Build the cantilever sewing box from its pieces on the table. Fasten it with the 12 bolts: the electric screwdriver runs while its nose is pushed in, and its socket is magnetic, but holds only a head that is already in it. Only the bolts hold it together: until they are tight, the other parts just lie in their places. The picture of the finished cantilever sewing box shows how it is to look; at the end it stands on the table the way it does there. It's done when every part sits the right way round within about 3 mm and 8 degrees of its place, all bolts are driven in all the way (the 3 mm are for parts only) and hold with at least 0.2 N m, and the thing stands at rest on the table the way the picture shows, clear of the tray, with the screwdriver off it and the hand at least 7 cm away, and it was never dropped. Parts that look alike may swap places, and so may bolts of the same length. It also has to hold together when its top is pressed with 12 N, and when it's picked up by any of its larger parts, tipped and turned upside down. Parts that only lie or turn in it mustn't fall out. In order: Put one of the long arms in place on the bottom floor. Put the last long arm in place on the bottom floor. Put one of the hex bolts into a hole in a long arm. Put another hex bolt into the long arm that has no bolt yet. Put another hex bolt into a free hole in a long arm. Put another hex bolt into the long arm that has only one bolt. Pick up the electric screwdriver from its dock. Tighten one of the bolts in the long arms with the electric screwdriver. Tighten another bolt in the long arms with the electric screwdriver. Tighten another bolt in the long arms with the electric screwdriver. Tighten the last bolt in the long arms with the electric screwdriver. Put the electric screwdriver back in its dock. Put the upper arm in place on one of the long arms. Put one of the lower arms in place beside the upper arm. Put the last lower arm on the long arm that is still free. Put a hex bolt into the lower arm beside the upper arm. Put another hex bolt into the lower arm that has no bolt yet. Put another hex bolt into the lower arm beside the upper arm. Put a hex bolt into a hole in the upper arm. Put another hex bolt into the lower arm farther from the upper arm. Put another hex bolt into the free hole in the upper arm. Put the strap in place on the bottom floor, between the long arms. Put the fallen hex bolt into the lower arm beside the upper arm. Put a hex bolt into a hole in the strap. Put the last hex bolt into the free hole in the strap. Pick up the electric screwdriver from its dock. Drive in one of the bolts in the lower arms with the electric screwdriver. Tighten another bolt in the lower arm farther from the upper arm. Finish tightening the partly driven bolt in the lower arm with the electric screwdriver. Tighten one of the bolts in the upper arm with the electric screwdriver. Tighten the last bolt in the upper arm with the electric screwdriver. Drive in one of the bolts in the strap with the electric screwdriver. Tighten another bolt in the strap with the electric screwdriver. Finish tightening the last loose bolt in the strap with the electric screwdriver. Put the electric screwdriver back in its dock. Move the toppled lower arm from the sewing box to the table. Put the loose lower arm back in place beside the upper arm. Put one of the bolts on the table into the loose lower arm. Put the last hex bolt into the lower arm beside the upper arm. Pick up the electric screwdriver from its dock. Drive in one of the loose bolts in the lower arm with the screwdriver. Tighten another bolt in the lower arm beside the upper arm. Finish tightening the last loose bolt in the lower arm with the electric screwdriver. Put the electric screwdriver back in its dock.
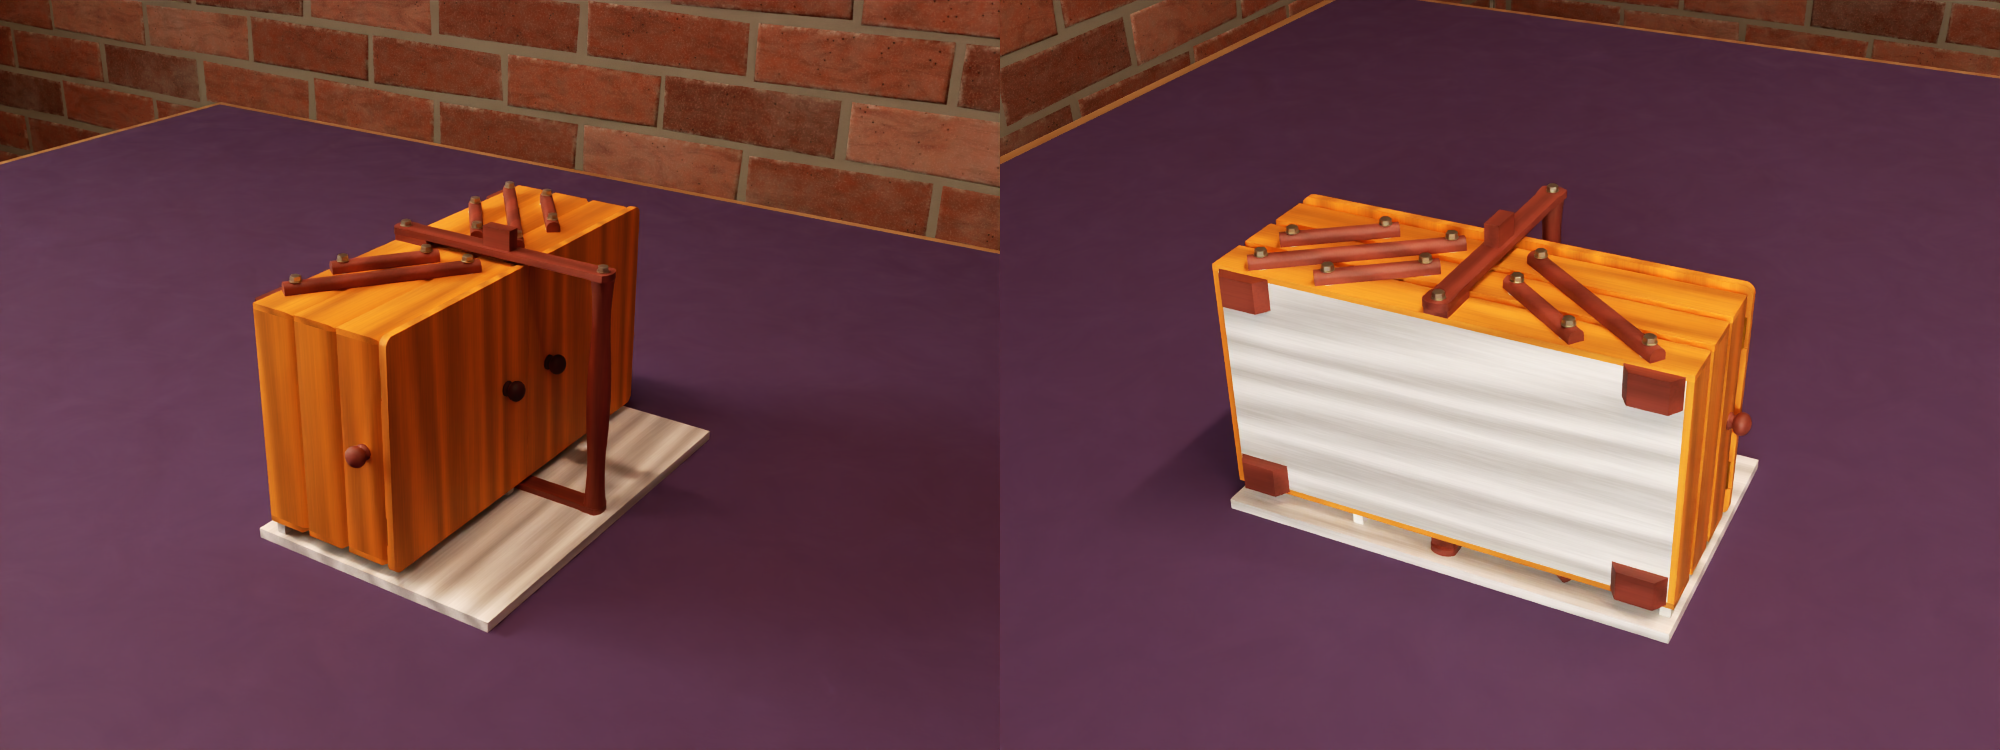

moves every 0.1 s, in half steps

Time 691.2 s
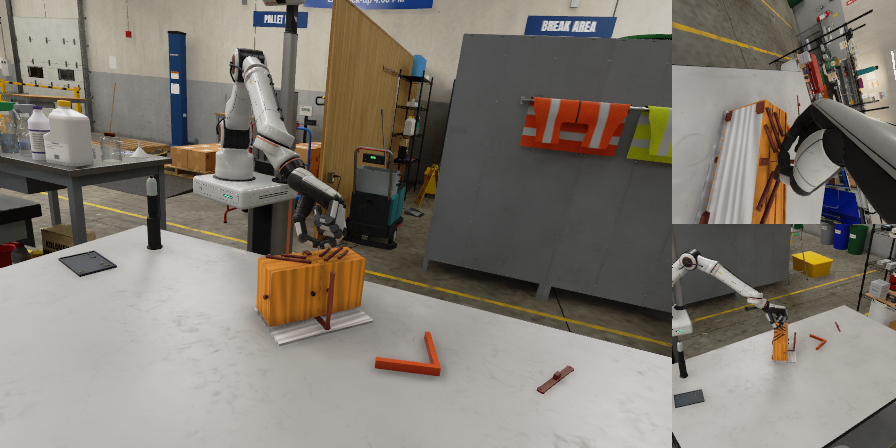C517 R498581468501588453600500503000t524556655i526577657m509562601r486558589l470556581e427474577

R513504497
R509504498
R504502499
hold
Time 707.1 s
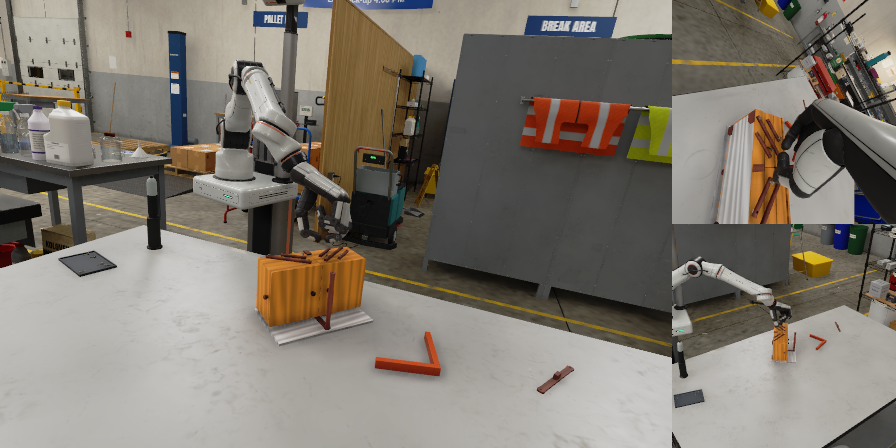C517 R500577468501597475600500503000t524553654i526581656m509562606r486557594l470555584e428483570

R486494498496504484500t500494500i499506500
R481490495492508475500
R485488494487512470500
R496488493485516469500
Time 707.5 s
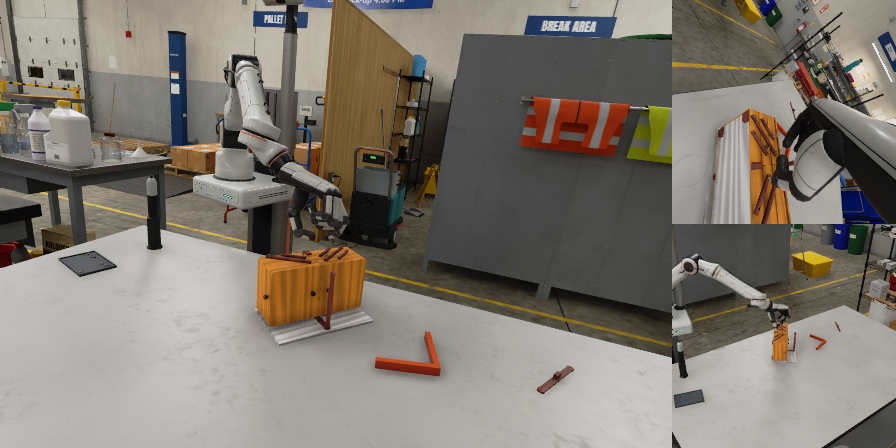C517 R498575467515594469599484498006t524547654i525587656m509562606r486557594l470555584e424478573

R503488490484520473500
R507488487484522475500
R509488488485524478500
R510490486486528482500
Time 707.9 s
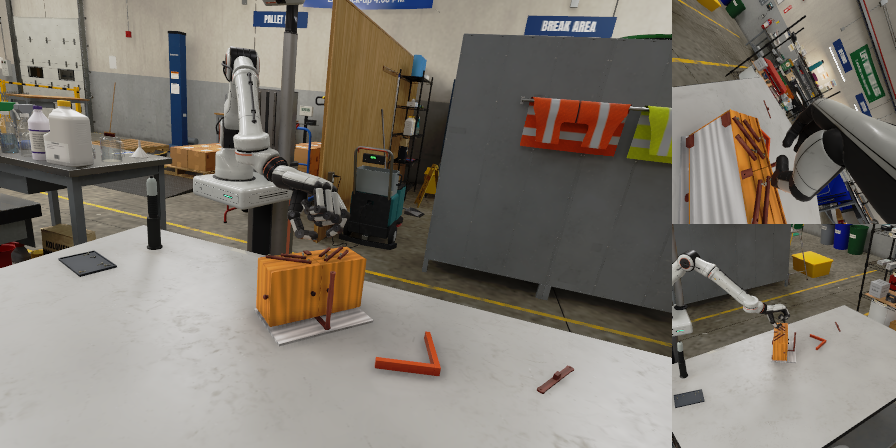C517 R499573464525587457593466487007t524546654i525587657m509562606r486557594l470555584e422474576

R511492488488530484500
R511492490489530487500
R511492490490530489500
R515496491492532490500
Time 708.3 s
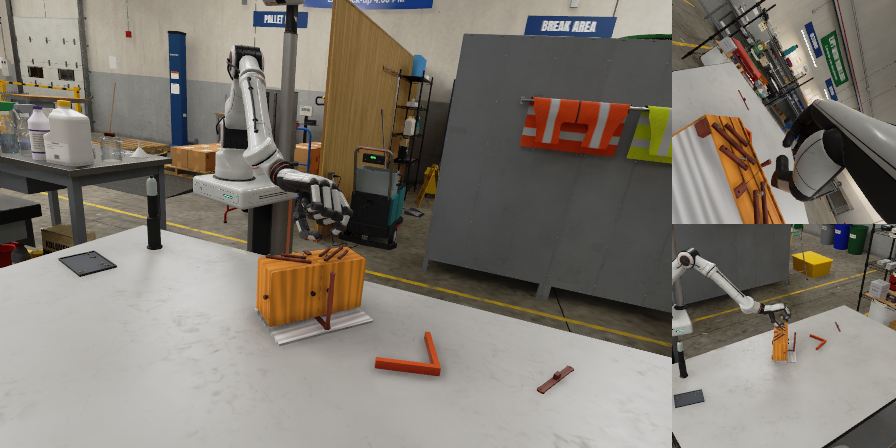C517 R502571459523579444582454468007t524546654i525587657m509562606r486557594l470555584e425472579

R516496494496532491500
R518494494496530491500
R518492492498530491500
R518494492499532489500
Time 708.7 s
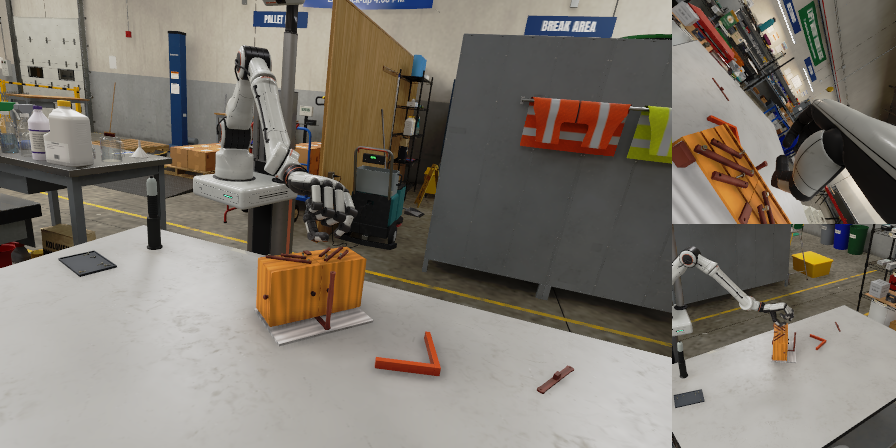C517 R504570457516577439571448452007t524546654i525587657m509562606r486557594l470555584e431472581

R517492492499534487500
R515492491501534488500
R512490493501534490500
R508490494503536490500
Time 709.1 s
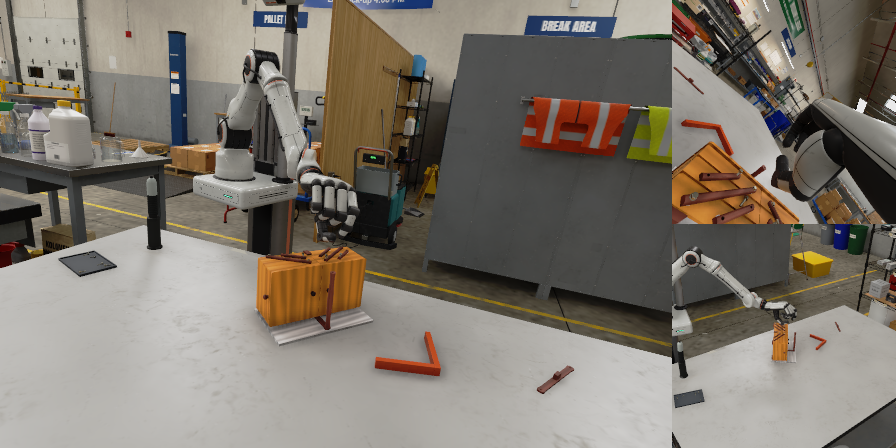C517 R507569454507578437549443434007t524546654i525587657m509562606r486557594l470555584e437474583

R502492494505536489500
R499494496505534489500
R497498497507534489500
R494500500509534490500
